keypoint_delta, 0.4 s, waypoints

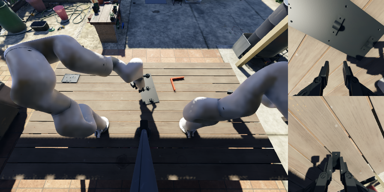R 678 705 295, 0 100 0, 62 0 78, 17. L -42 688 421, 0 100 0, 65 0 -76, 34. Camera 788, 0 89 46, 100 0 0

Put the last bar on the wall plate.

R375496575514501514488501491 L417496552513500518486500482
